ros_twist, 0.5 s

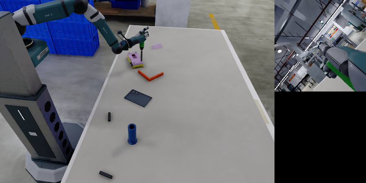R 487 -621 1012, 93 -35 15, -37 -92 15, 0, tips 67 94 79, 22 43 77, 5 41 74. Base. Camera -753 -730 1551, 74 10 -66, 13 -99 0

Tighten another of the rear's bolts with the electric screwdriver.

twist: {linear: {x: 0.000, y: 0.000, z: -0.004}, angular: {x: 0.00, y: 0.00, z: 0.00}}
gripper: {position: 0.000}
thumb: {thumb_x: 0.000, thumb_y: 0.000, thumb_z: 0.000}
index: {index_x: 0.000, index_y: 0.000, index_z: 0.000}
middle: {middle_x: 0.000, middle_y: 0.000, middle_z: 0.000}
cmd_vel: {linear: {x: 0.000, y: 0.000}, angular: {z: 0.000}}
